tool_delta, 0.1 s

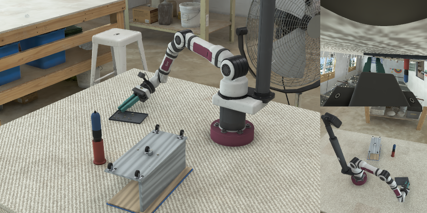R -196 864 1921, -73 39 -56, 61 0 -79, 13. Camera 887, -1 41 91, 100 3 0

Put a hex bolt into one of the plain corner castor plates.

R506500505501500500500
